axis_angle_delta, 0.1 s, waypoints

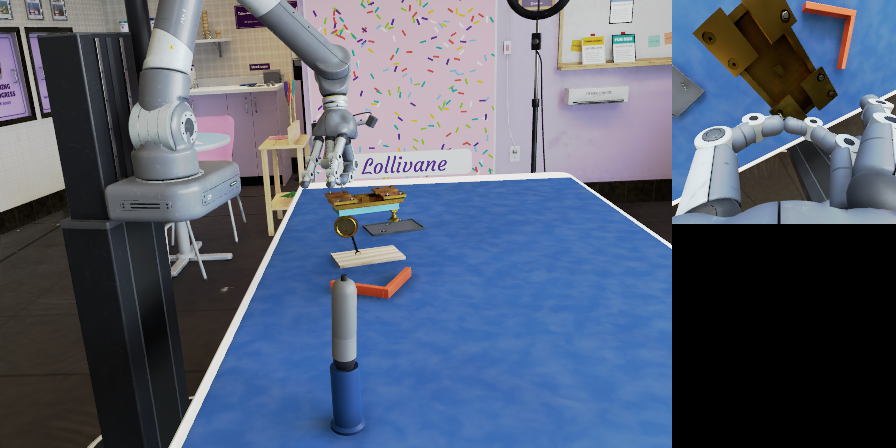R 403 177 178, 8 -26 -96, -22 -95 24, 0, tips 0 -12 158, 30 105 171, 0 9 160, -30 114 166. Base. Camera 780 -1210 504, -26 92 -28, 96 26 -6

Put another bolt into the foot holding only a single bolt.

position: -0.2 -0.1 -0.4; rotation: 0.15 -0.35 0.93 0.4; thumb: 0.0 0.1 -0.1; index: 0.0 0.0 0.0; middle: 0.0 -0.4 -0.2; ring: 0.0 0.0 0.0
base: 0.0 0.0 0.0
